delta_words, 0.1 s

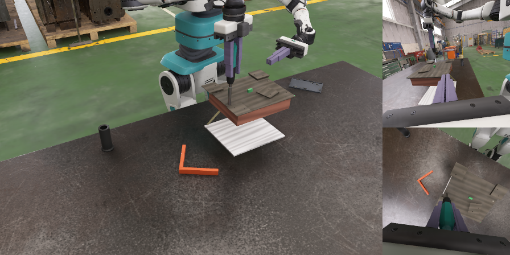R 132 491 970, 5 100 -6, 69 1 72, 26. L 319 588 1252, -74 14 -66, -67 0 74, 2. Base. Camera 802, 0 59 81, 100 0 0

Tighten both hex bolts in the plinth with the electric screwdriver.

R up 1 away 1 tipaway 1 tipright 1 close 26 L right 0 close 2 B500500500
